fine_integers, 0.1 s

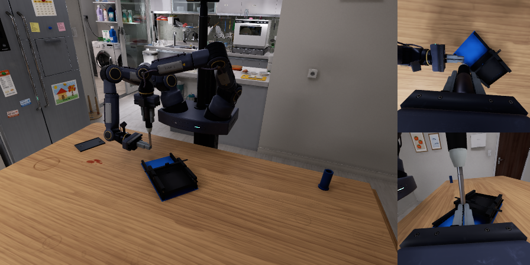R 451 -95 116, 0 100 -10, 100 0 0, 3. L 451 -84 271, 1 0 -100, 1 100 0, 32. Base. Camera 1300 501 723, -83 -32 -46, -37 93 3
45093,-9514,11600,-12794,-12844,-11655,264,45089,-8373,27072,130,31347,-37,3176,0,0,0

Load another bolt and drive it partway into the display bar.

45097,-9509,11630,-12789,-12814,-11685,1264,45051,-8378,27094,127,31410,-60,2179,1,0,1
